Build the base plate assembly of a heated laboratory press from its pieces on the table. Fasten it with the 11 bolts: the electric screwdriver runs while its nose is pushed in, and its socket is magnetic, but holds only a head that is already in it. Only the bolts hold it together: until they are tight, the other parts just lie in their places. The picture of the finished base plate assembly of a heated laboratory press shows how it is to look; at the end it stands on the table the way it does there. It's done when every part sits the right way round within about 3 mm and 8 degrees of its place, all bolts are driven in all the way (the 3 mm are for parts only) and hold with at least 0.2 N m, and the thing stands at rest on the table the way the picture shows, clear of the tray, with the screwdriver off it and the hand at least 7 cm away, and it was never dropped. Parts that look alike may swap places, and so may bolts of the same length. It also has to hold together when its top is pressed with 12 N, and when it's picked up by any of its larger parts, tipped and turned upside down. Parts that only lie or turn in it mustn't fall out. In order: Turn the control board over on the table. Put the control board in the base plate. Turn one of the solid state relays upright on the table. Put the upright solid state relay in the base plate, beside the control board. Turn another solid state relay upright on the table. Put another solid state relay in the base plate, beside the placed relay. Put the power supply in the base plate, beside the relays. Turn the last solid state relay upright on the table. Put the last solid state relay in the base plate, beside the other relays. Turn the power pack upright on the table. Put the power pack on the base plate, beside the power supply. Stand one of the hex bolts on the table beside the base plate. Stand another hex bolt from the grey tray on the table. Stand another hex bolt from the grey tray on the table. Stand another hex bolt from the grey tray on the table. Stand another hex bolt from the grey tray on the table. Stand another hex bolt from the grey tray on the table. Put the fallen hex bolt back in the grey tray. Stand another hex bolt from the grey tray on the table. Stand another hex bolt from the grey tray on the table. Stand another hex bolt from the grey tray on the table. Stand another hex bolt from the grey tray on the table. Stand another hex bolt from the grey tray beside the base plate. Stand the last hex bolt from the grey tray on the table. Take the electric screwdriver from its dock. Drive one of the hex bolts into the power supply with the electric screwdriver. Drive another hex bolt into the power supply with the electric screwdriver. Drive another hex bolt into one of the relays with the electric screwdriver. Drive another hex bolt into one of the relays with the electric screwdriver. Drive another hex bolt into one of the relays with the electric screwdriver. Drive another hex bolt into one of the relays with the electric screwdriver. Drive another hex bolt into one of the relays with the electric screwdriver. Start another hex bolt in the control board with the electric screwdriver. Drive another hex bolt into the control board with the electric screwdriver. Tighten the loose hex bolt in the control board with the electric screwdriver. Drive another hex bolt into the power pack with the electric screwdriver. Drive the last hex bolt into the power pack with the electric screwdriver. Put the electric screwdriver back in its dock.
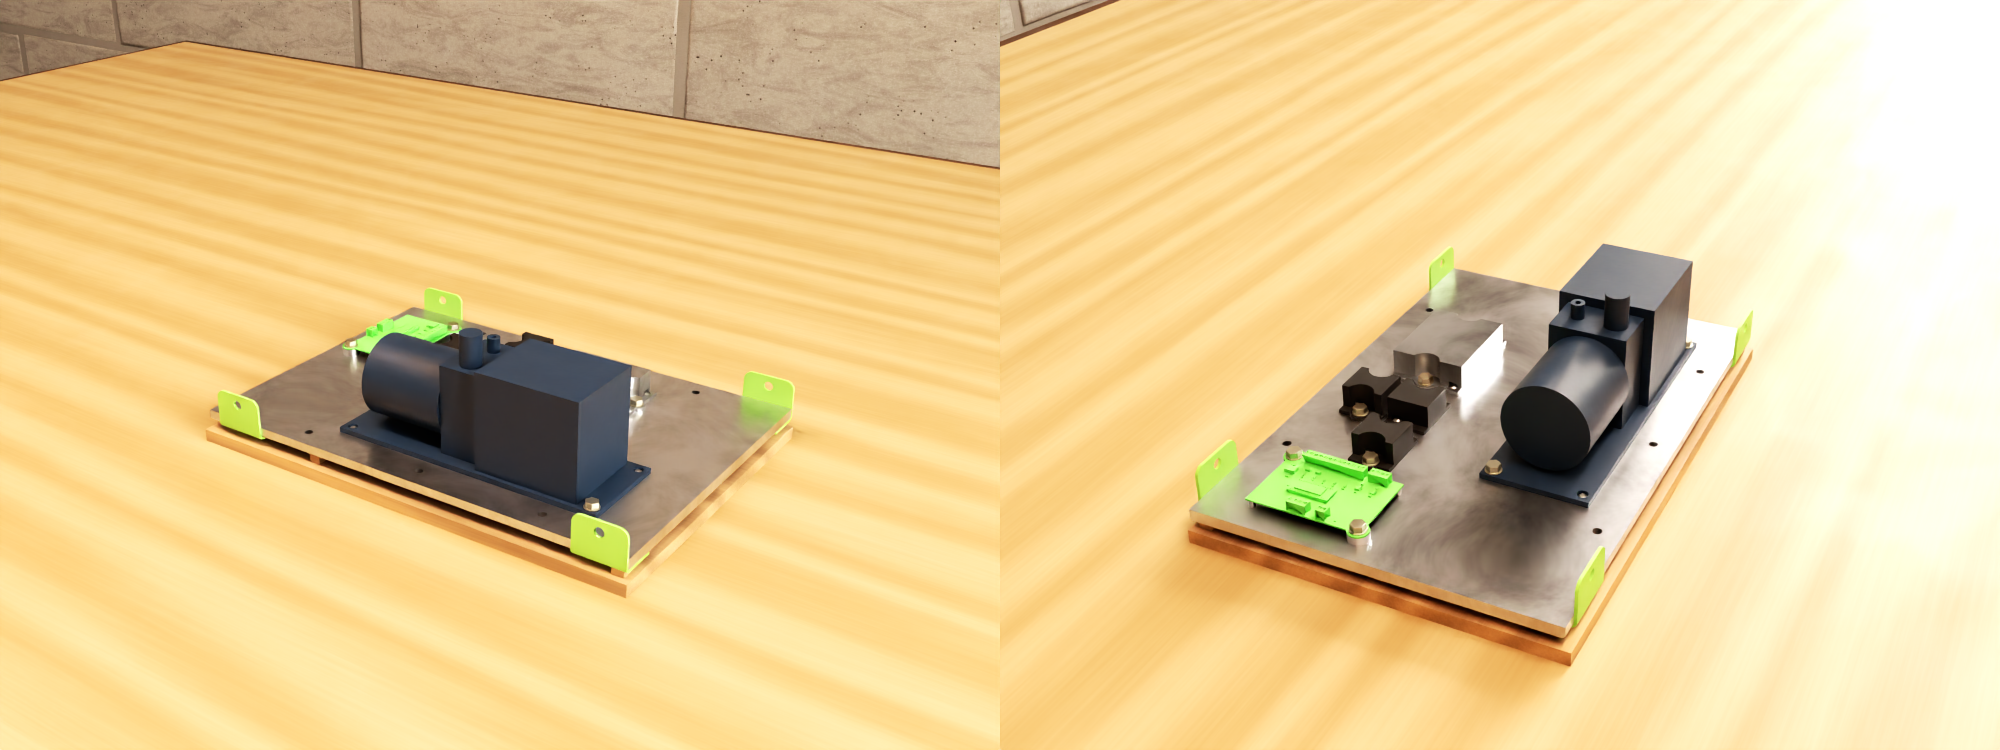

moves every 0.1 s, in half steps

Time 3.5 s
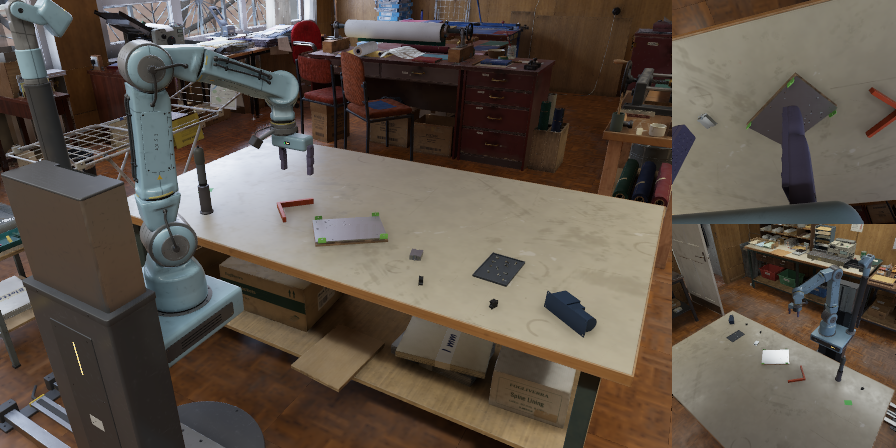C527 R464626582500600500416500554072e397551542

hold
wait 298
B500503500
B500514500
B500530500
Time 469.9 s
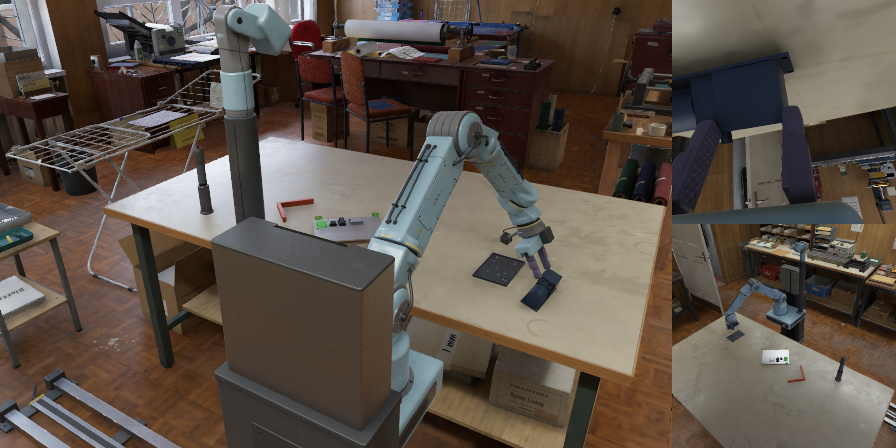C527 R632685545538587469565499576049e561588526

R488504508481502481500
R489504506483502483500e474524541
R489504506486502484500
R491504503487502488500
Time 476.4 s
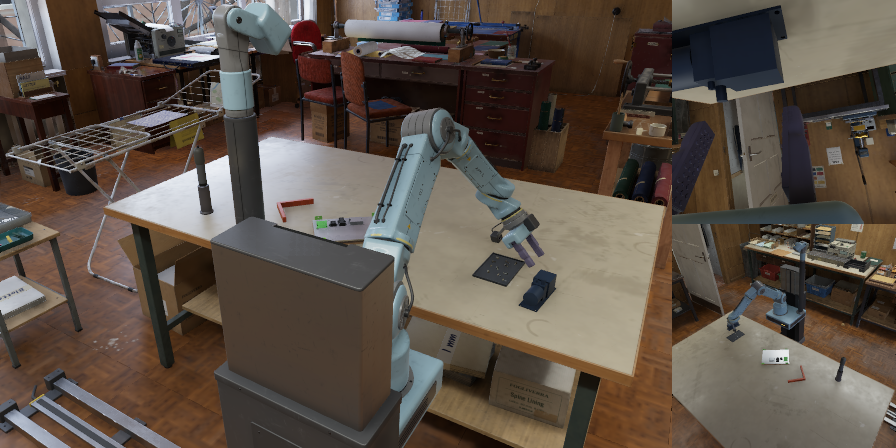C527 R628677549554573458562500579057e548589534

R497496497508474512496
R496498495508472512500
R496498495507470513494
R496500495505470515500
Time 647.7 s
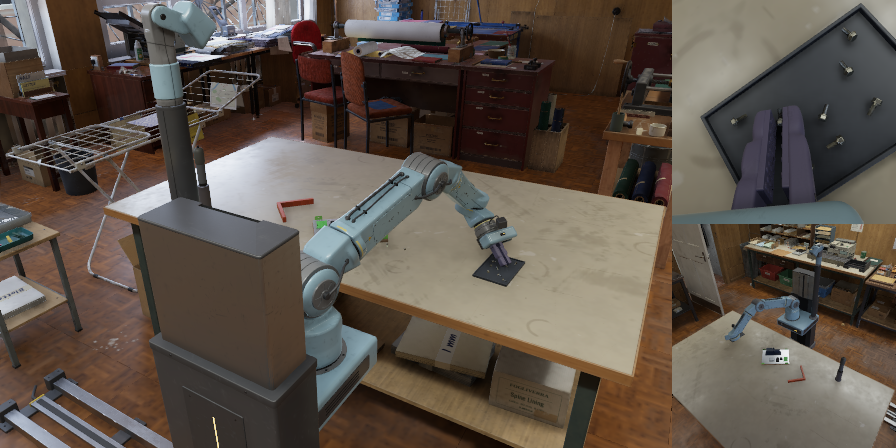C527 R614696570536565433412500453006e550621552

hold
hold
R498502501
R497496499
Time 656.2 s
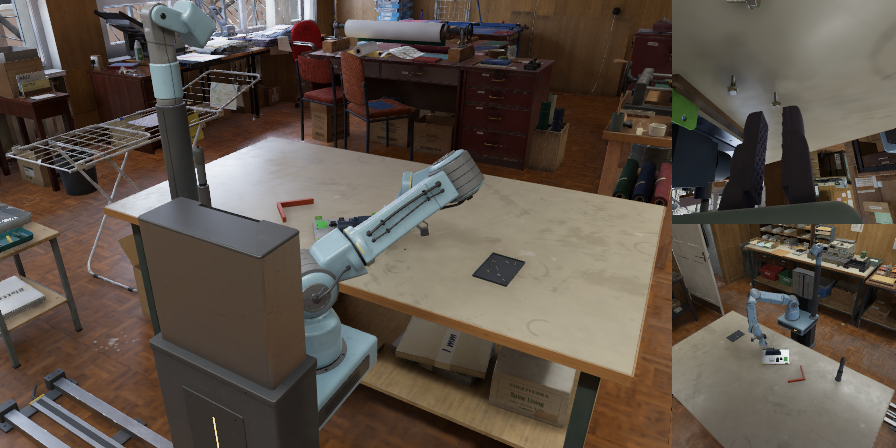C527 R530693597455589497516505401013e563612526

R499480498
R498488501
hold
hold
hold
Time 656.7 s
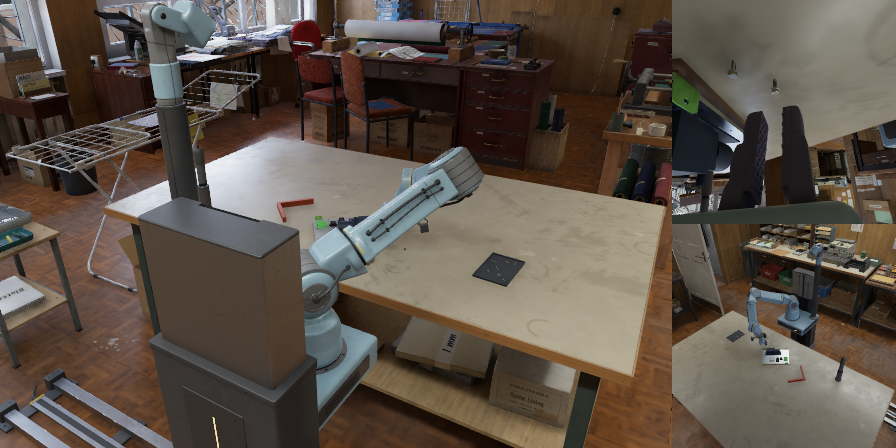C527 R530691597455589497516504401013e563610526

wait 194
R503500501
R514500503501504496500
R529500509501506491500
R550500516502512482500
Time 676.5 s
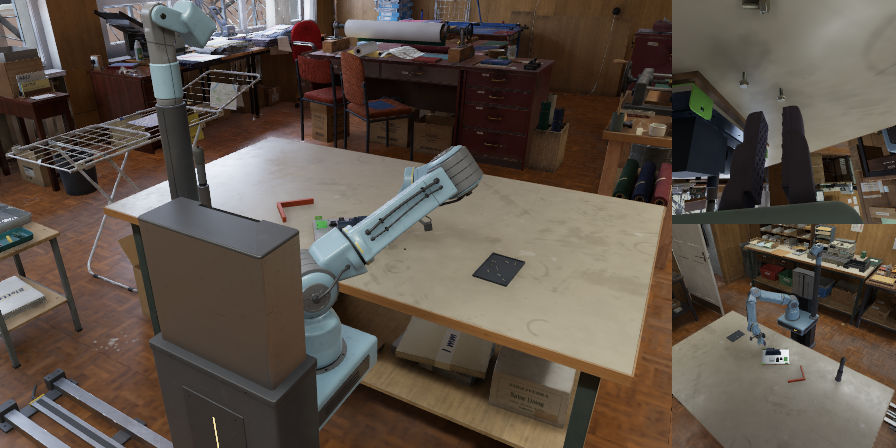C527 R534691599459591499513504401013e562609526

R569502522502518476500
R578502523501520474500
R581502524499520473500
R580502522498520471500
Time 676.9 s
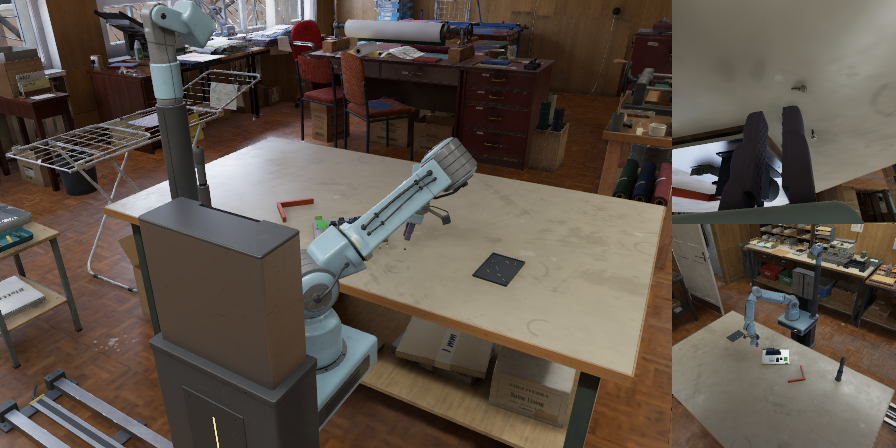C527 R551691604478598503498503400013e559606528

R579500518498520471500
R579500514498520471500
R576500511496520472500e488498519
R573500508494520472500
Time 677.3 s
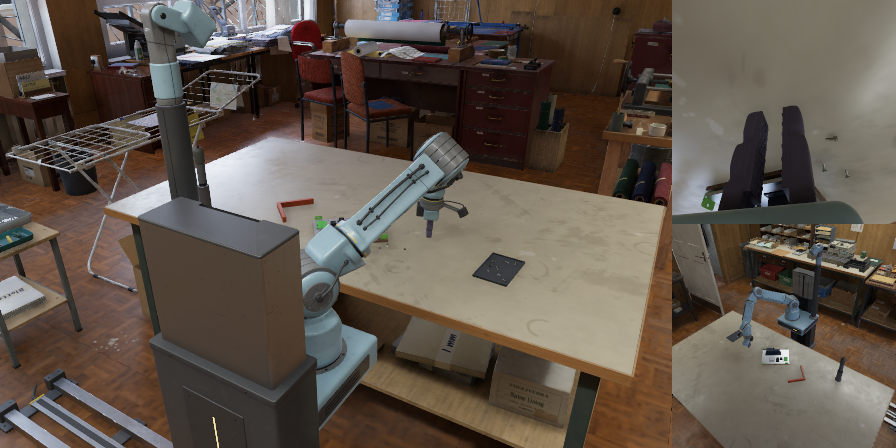C527 R568691607500600503483502401013e556604533

R571502502494520472500
R566500495494520470500
R565498492492520471500
R561500487491518474500
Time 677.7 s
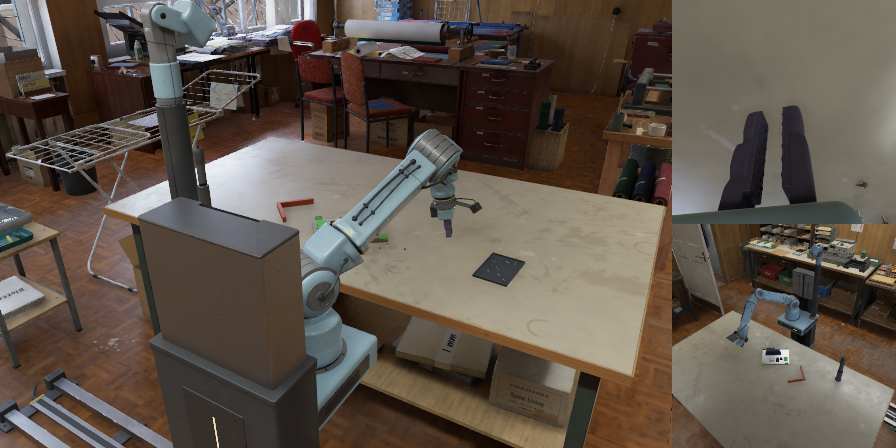C527 R583691606520598496469502405013e552604538

R556502480489518474500
R557500475488520472500
R552498473488520472500
R548500468487520475500
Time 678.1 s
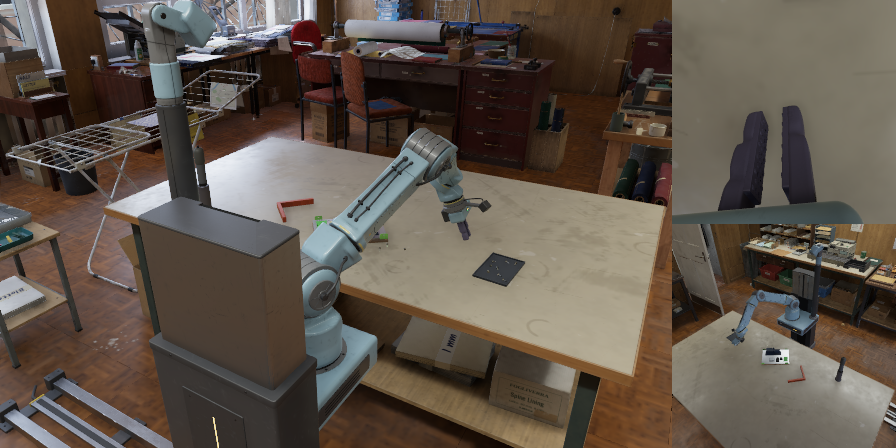C527 R595691600537591483455501411013e549604542

R546500462487520475500e491510516
R543500459485520476500
R540500456483520476500
R536500453483520476500
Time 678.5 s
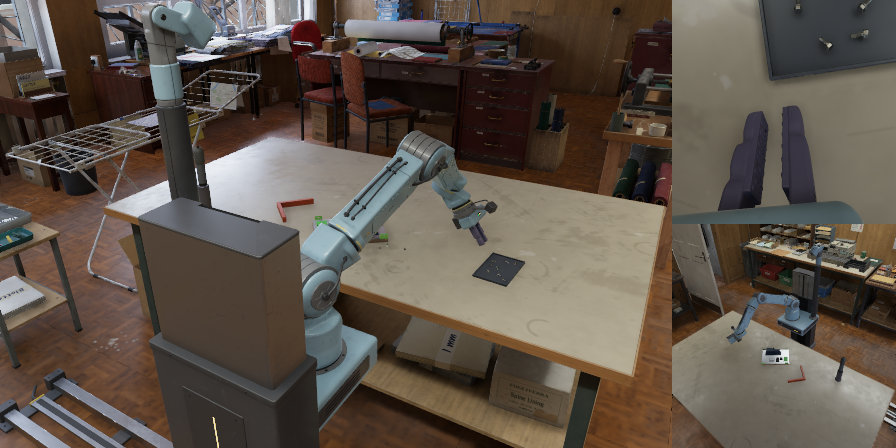C527 R604691590549580466442500418013e547607546

R537500449481518477500
R533500450482518479500
R529502456482516481500
R522502467486512486500e505518509
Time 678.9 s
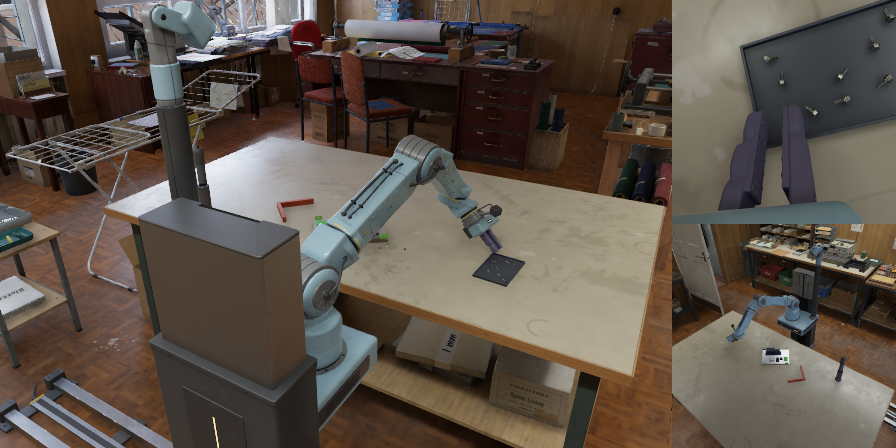C527 R611691580555567450432500426013e545610550

R514502480493508492500
R505504490497504497500
R499502498
hold
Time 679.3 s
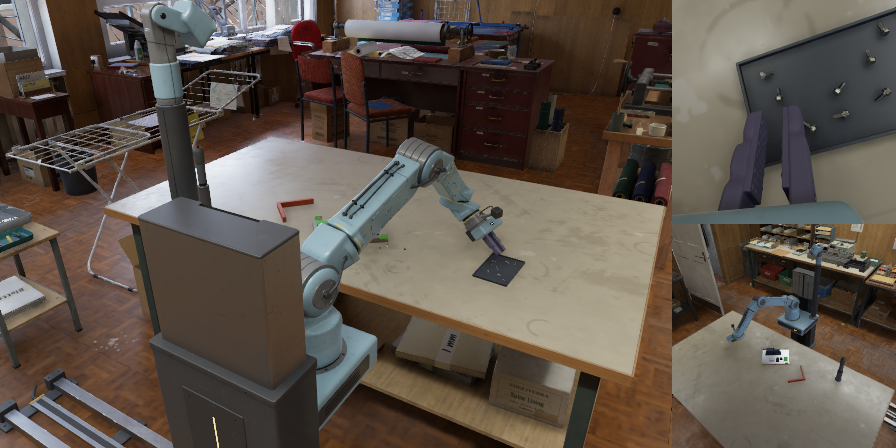C527 R612692578555565447430500428013e546612550

hold
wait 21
R503502497
R506504494
R510510488
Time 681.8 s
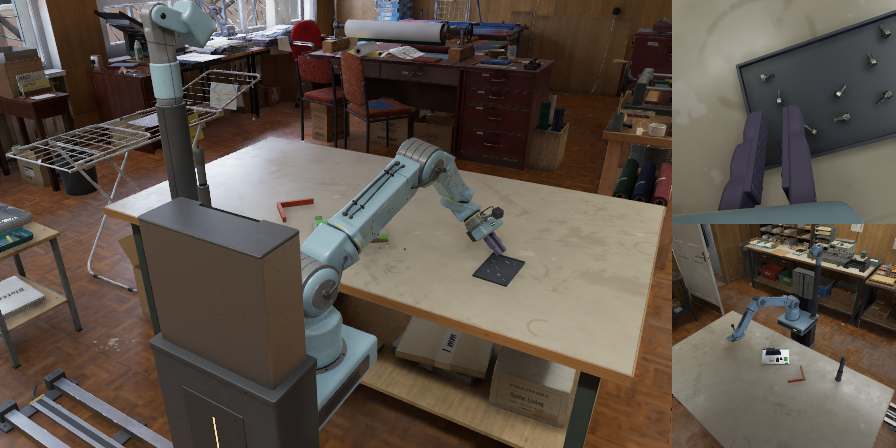C527 R613692578555565447430500428013e547612550

R515514484
R515518484499502498500
R511516490
R507514495500500500500
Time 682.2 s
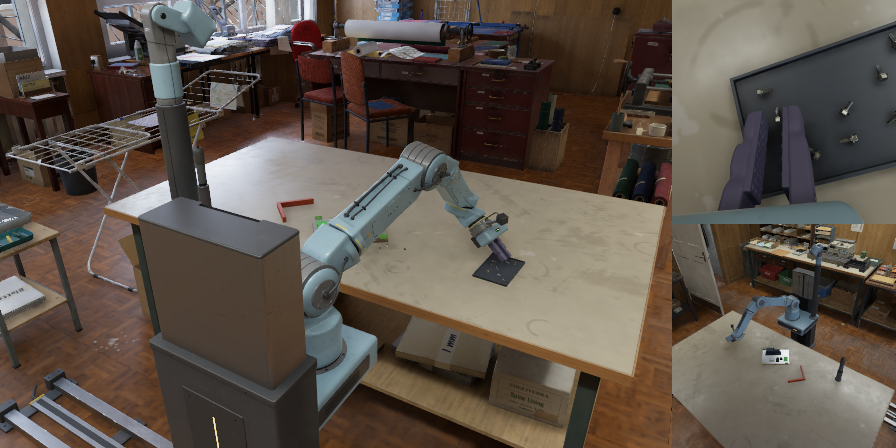C527 R616695575555564446430500429013e549614549

R503508497
hold
hold
hold
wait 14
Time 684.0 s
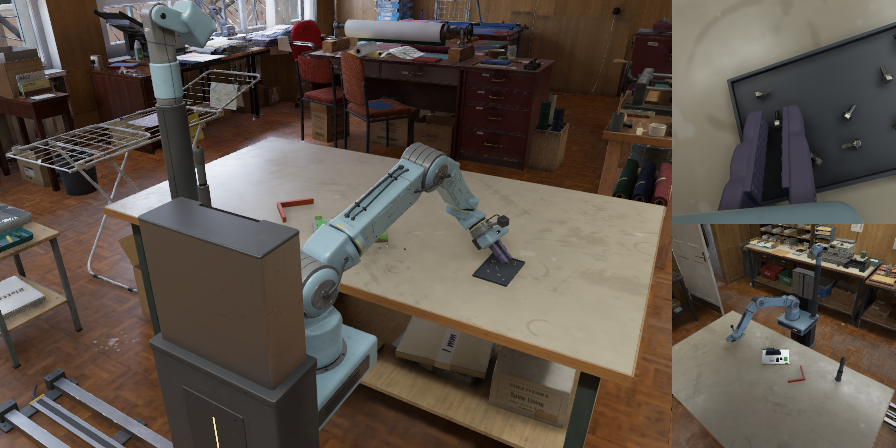C527 R616696574555564446430500429013e549615549

hold
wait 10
R500502500500500500487
hold
hold
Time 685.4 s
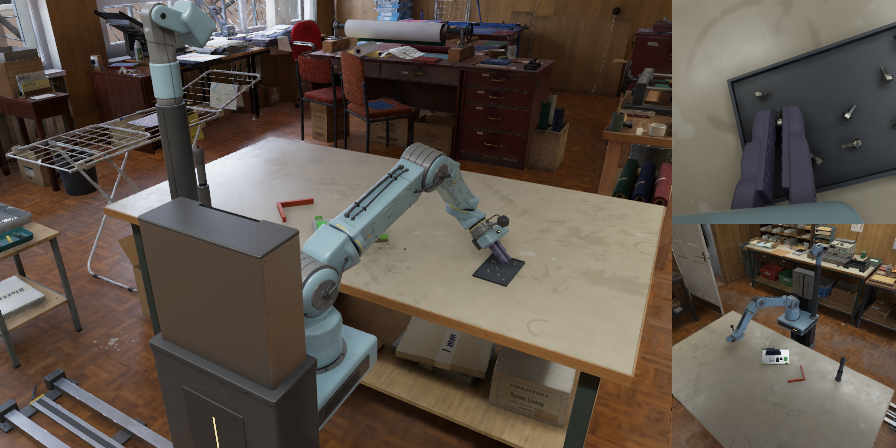C527 R616696574555564446430500429007e549615549

hold
hold
R500498500
R498492501501500502500
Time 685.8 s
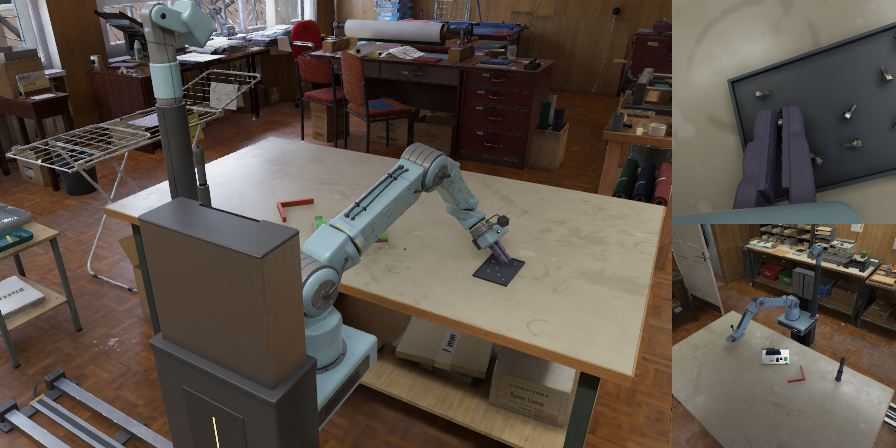C527 R616696574555564446430500429006e549615549

R489484504506500504500
R474480509510500509500
R457482517516500515500
R444486527523500522500
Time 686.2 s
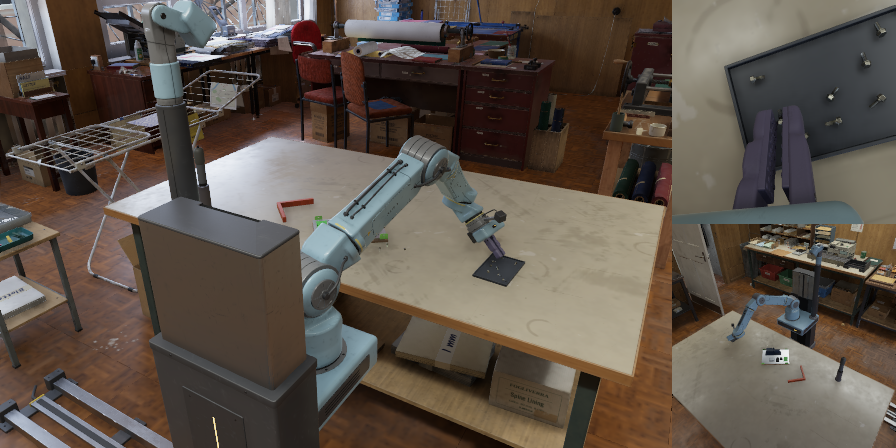C527 R611693577550571451430500428006e548609546

R436492529526500525500
R434496530526500525500
R434498530526500525500e509474465
R432498531526500525500
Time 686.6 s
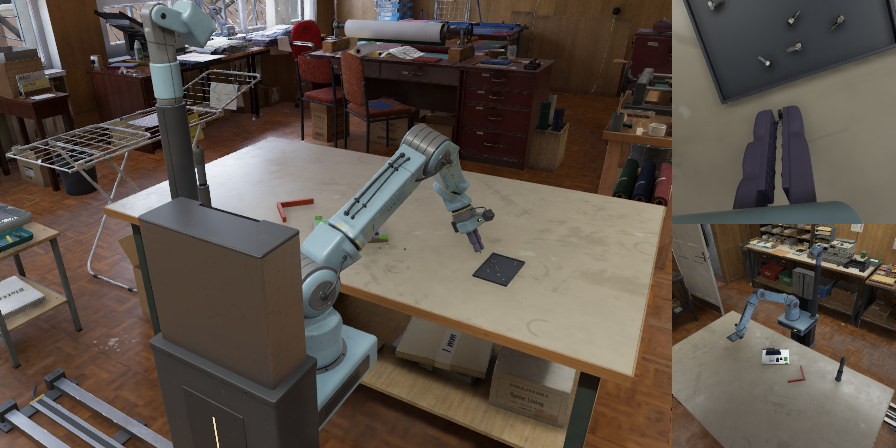C527 R596691583536587467430502428006e548601539

R434500530527500527500
R433502532527498527500
R434502530526498525500
R432502531526500525500
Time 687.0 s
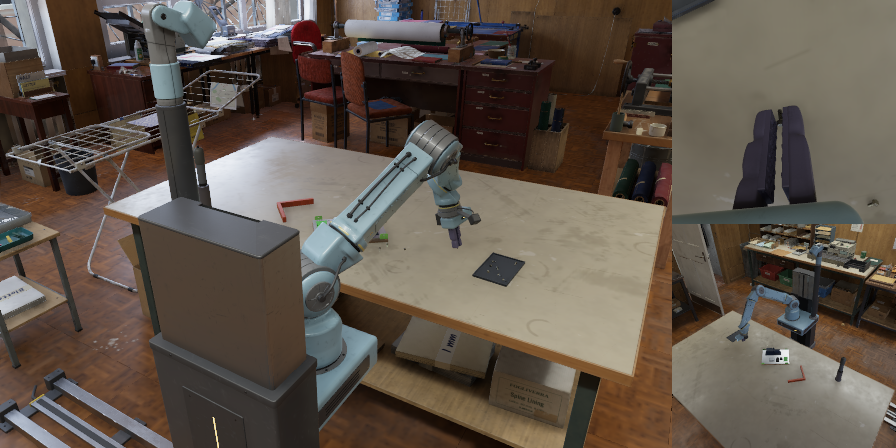C527 R582691590519597485431503428006e550597533

R432502531526500525500e522500467
R432502531527500527500
R434504530527498527500
R433504532527498527500
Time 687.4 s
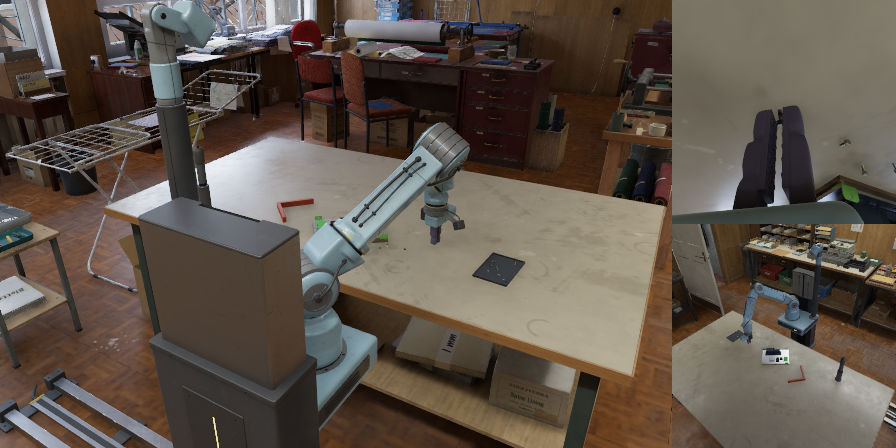C527 R567692597501600505431504428006e555597526

R435506532526498525500
R432508531526498525500
R436510529526498525500
R440512528525500523500
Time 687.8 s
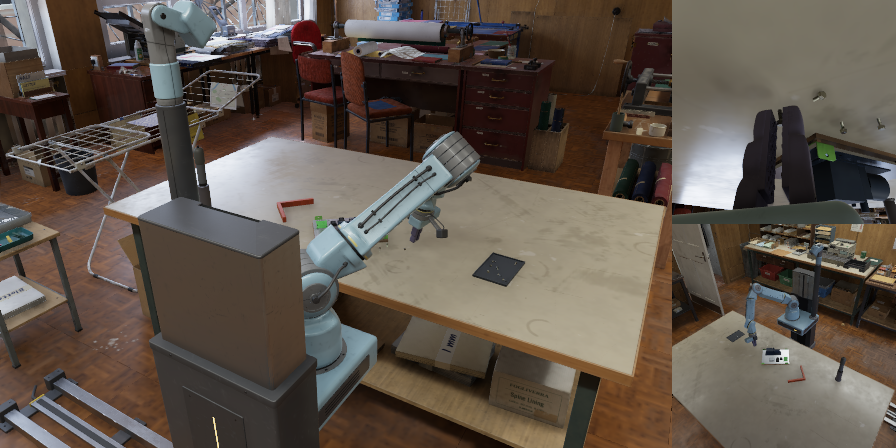C527 R552693604483596524431505428006e560602522

R452512521519500519500
R469512513511498513500
R483510506507500508500
hold
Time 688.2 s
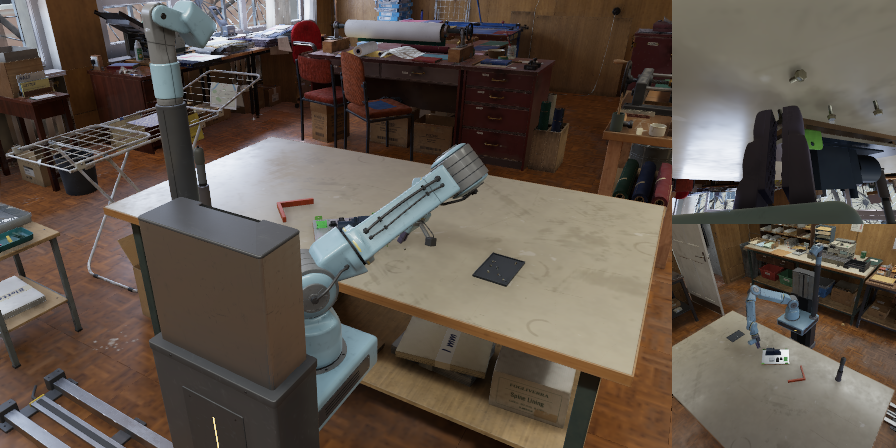C527 R545695607473590533431506428006e563607520

hold
hold
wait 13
R501502502
R501504502499498503500
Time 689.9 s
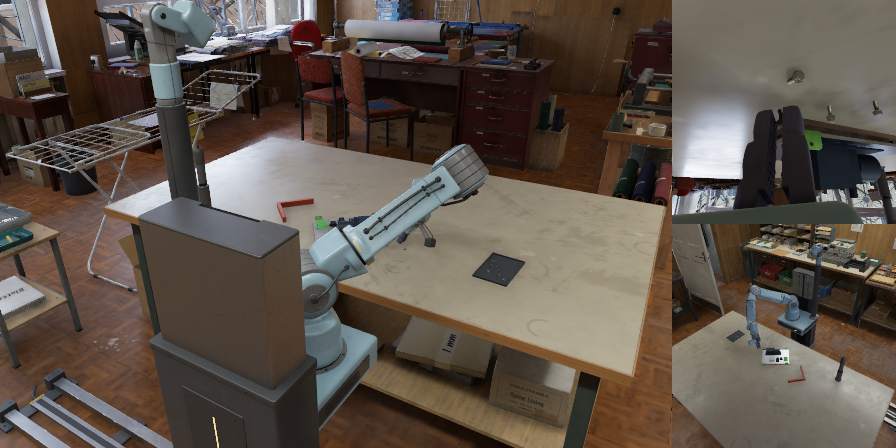C527 R545695607473590534430506428006e564607520

R500504500497498503500
R502506499498500505500
R500506500
R500506500499500503500
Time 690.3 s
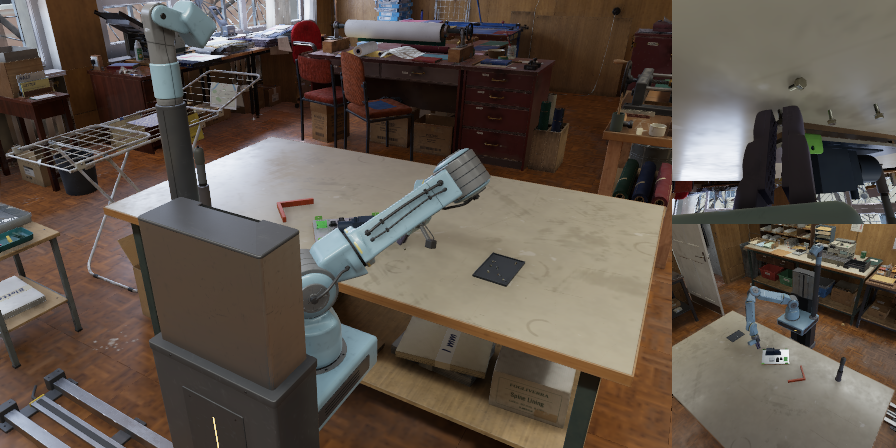C527 R545697607470590532431503428006e565610520

R500504500
R501506502
hold
R500500500
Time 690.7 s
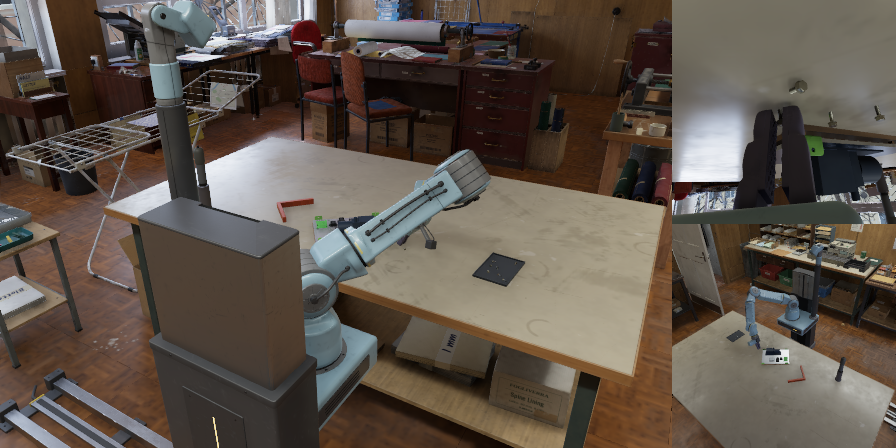C527 R545697607469590532431502428006e565610521

hold
hold
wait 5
R500500500500500500508
hold
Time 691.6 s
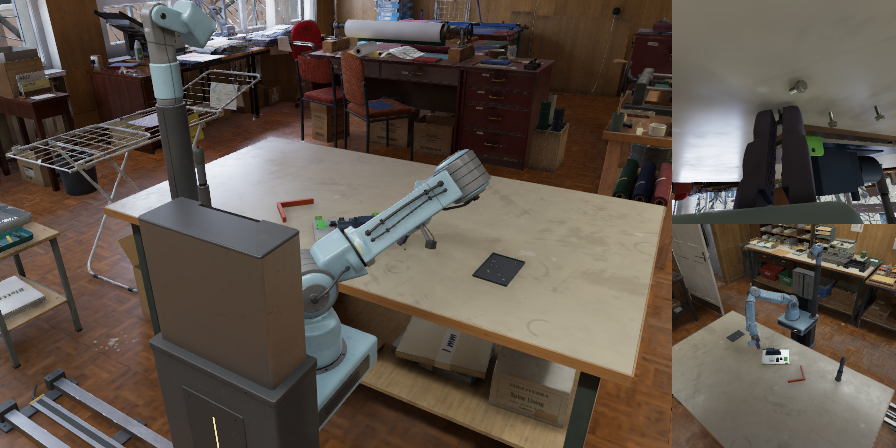C527 R545697607469590532431502428006e565610521

hold
hold
R500500500500500500514
R500500500500500500503
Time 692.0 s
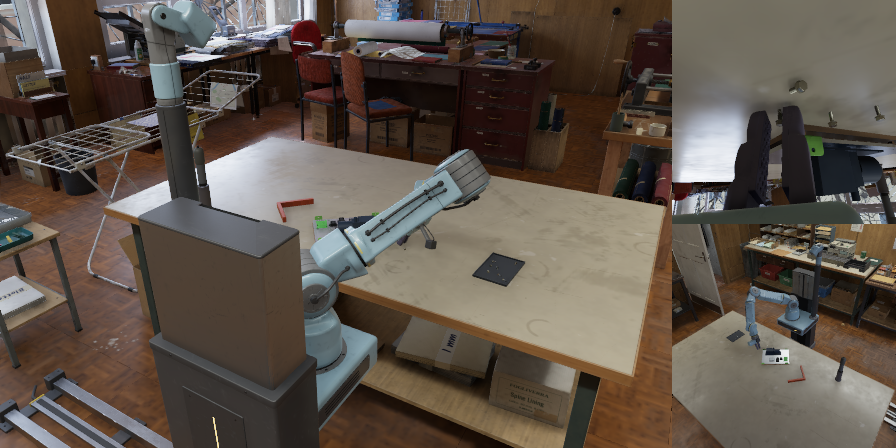C527 R545697607469590532431502428018e565610521

hold
hold
hold
hold
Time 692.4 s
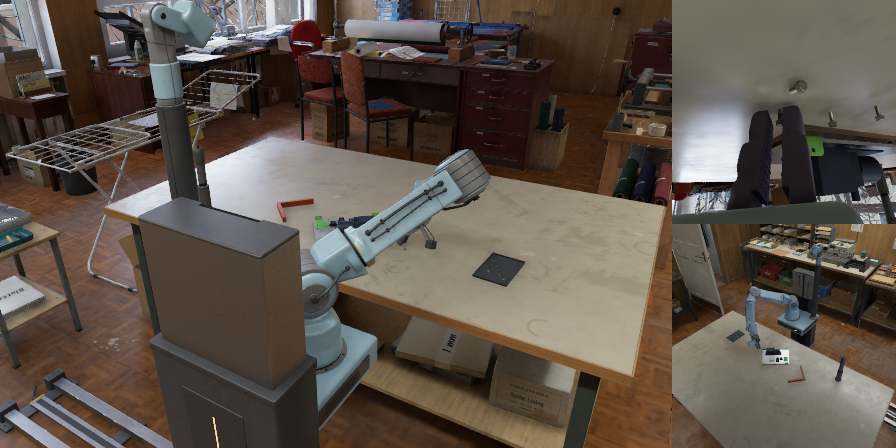C527 R545697607469590532431502428009e565610521

R500500500500500500504
hold
hold
hold
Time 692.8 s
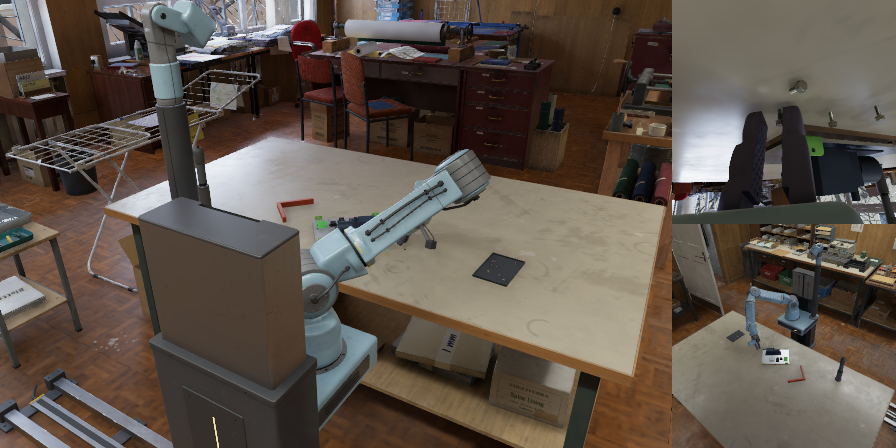C527 R545697607469590532431502428013e565610521

R497496499
R497486497
R499474496
R499472498
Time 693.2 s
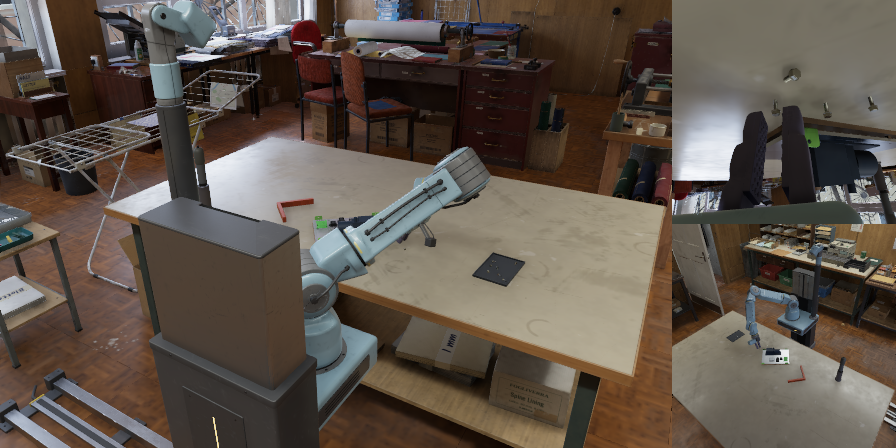C527 R544694607469590532431502428013e564608520

R500476500
hold
R500496500
hold
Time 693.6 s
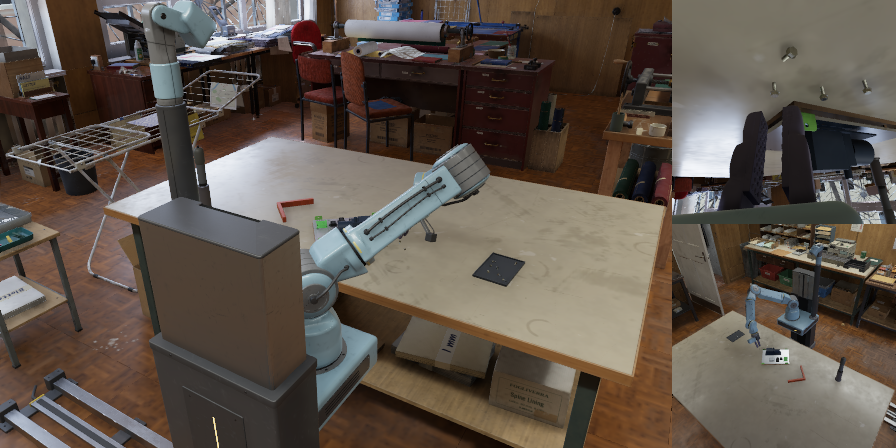C527 R544691607469590532431502428013e564606519

hold
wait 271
R504500499499500498500
R510498492496500495500
R518498485490500491500
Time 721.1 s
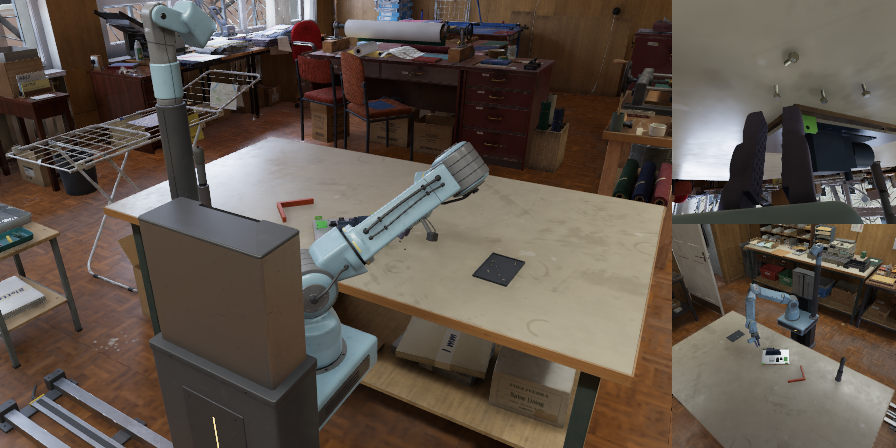C527 R546691605472591530431502428013e563605519

R532500476484500485500
R542502468480500480500
R546500462479500478500
R550500461477498476500
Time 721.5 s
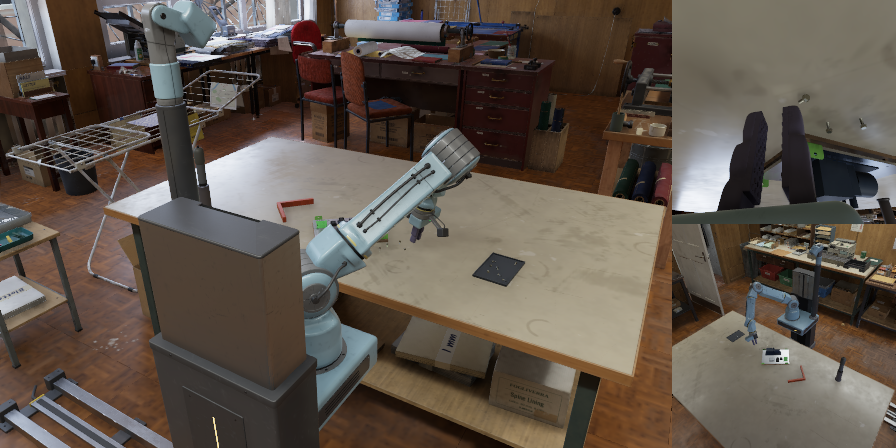C527 R555691598486598516431502427013e558599521

R552502460476498475500
R550502461476498475500
R552500460476500475500
R550500461477500476500e480486516
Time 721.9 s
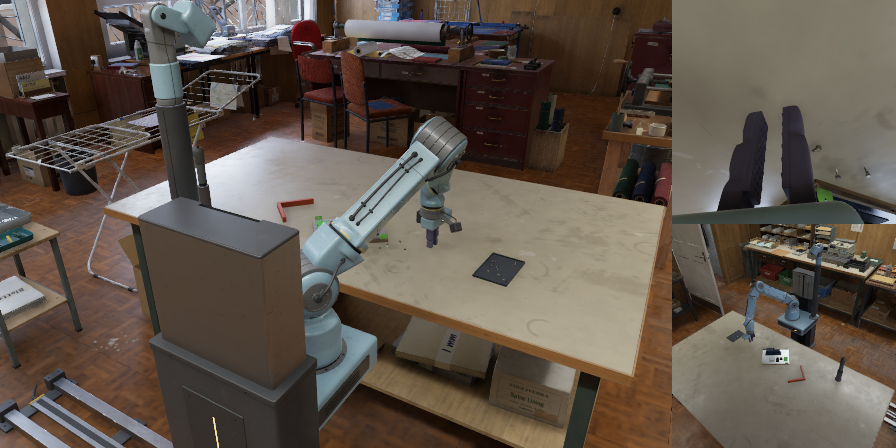C527 R565691590502600500432501427013e552593525

R549500459476498475500
R549500459476498475500
R550498461476498475500
R552498460476498475500
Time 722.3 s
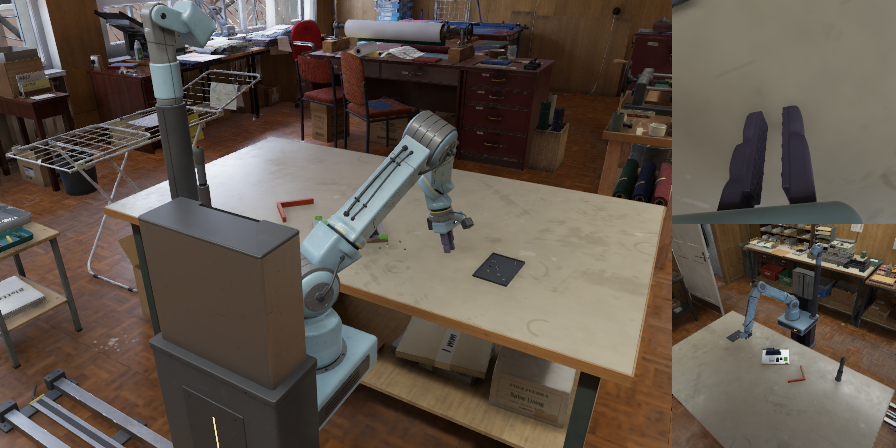C527 R577691580523595480433500426013e548591529

R550500463478498474500
R550500461478498474500
R550500461478500474500e492508520
R550500461476500475500
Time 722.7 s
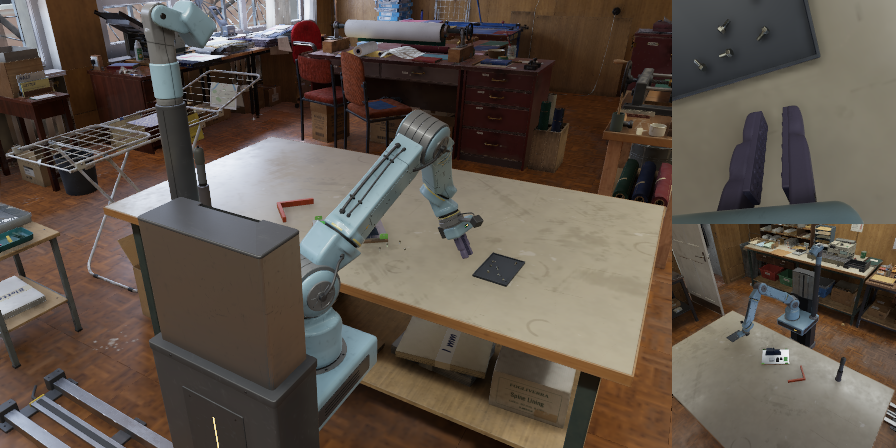C527 R588691571540585465434501425013e545592534

R550502461477498476500
R547500464479498476500
R545502465479498476500
R539504471482498479500
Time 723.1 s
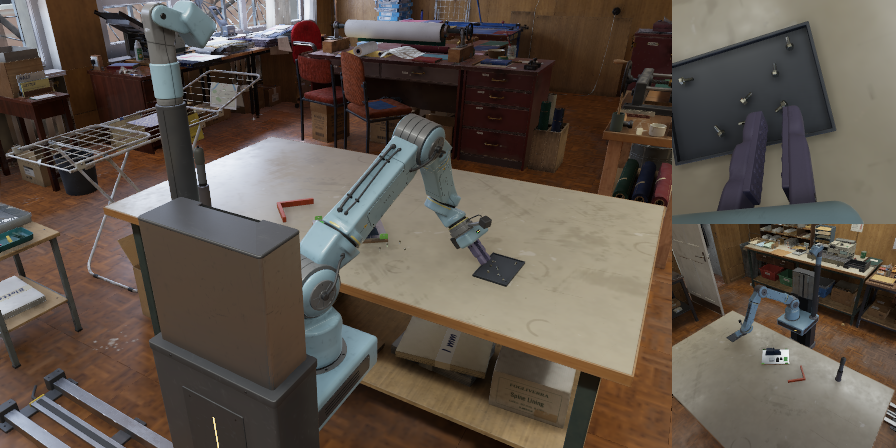C527 R599691563554569453435500424013e543595539

R527504480488498485500
R513502489493500492500
R504502494497500497500
hold
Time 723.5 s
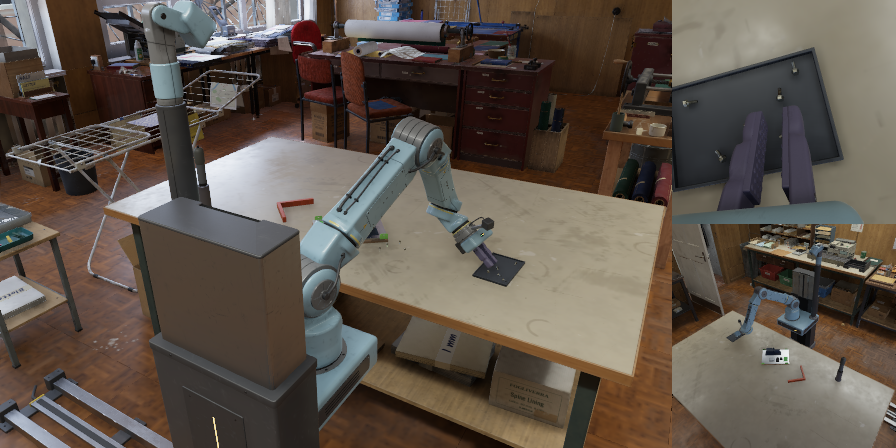C527 R601691561558564450435500424013e543597542

R500500500
hold
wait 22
R501502497
R504506494500502500500
